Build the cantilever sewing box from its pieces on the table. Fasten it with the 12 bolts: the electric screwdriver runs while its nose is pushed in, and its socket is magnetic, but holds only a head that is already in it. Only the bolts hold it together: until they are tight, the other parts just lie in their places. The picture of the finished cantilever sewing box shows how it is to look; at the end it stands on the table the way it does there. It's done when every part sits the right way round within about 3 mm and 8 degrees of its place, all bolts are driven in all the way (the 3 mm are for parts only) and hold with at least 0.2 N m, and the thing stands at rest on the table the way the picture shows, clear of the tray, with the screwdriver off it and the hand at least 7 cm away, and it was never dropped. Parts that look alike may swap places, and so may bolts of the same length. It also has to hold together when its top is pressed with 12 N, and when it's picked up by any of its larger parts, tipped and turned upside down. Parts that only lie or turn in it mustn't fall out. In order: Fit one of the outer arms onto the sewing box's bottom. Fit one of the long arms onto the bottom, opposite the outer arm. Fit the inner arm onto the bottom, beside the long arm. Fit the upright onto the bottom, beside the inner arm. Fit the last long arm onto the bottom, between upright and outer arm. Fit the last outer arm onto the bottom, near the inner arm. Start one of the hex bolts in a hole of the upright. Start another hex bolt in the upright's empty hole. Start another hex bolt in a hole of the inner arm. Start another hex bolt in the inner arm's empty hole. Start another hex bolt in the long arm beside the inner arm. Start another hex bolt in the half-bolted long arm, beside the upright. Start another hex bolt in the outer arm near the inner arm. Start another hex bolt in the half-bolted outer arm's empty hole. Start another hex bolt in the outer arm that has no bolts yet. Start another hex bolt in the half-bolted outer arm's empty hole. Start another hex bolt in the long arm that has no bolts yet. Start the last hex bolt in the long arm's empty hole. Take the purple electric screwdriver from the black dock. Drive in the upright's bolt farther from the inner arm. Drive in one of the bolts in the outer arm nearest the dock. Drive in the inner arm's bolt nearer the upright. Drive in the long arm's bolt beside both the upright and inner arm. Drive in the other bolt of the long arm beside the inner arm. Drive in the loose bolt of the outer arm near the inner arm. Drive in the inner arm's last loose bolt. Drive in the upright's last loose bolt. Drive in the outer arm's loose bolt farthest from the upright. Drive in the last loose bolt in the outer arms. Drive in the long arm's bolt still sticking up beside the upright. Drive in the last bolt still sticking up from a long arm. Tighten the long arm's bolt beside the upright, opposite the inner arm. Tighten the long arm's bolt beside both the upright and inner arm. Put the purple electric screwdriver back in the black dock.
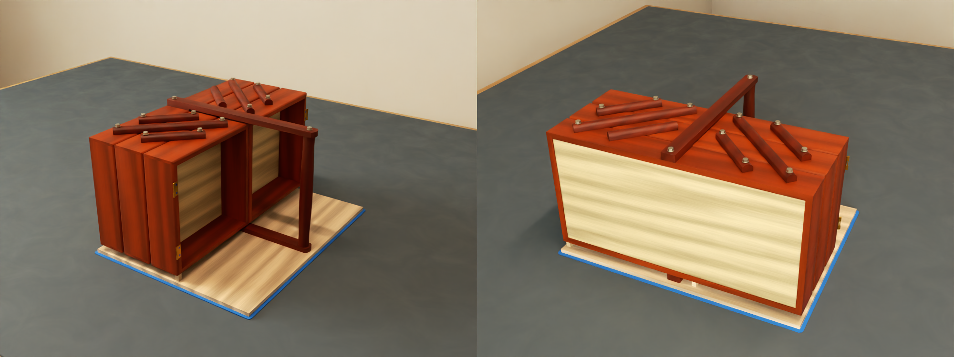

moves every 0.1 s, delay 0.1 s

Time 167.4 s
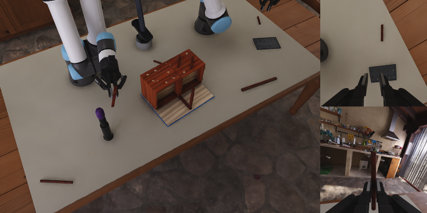C557 R457707400524503403406476476010 L654738583499600499600501496026

R509514504494498501500 L514527546
R505508501497499501500 L514526545502499499500
R502504500 L514526545502499499500
L512527541
R500500499500500500500 L511529536501499499500
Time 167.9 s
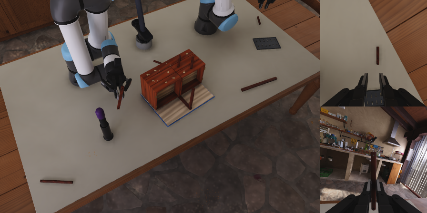C557 R459709401525499403406475476010 L661751604498600499600502497026

L508525526501499499500
R500500500 L506522518
L503516510
L501511504
L501505500
